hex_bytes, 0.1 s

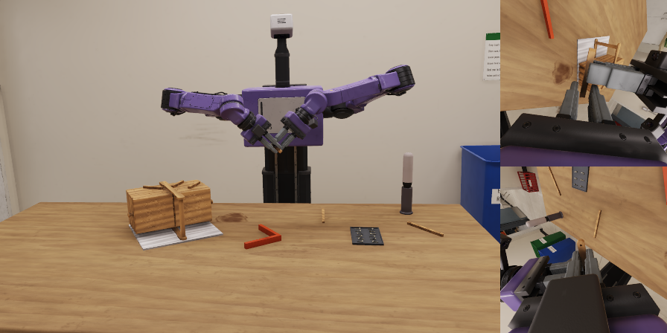R 78 281 1564, 69 71 16, -69 71 -16, 11. L 86 280 1602, -69 71 -15, -69 -71 -16, 21. Base. Camera 1324, -1 21 98, 100 4 0

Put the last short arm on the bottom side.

800800800800800800FFC8097C07A68327F6820BF7800800800
